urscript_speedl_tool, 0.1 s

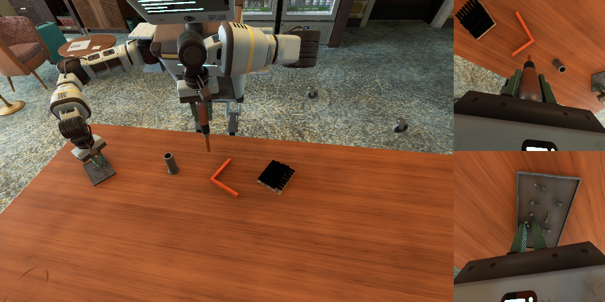R -590 702 585, 0 100 0, -50 0 -86, 14. L -98 425 531, 0 100 0, -99 0 -13, 34. Base. Camera 717, -4 74 67, 100 5 0

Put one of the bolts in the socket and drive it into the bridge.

speedl(in_tool([0.000, 0.000, 0.000, 0.00, 0.00, 0.00]), a=5) # right
rq_move(255) # right
speedl(in_tool([0.000, 0.000, 0.000, 0.00, 0.00, 0.00]), a=5) # left
rq_move(255) # left
set_base([0.000, 0.000, 0.00])
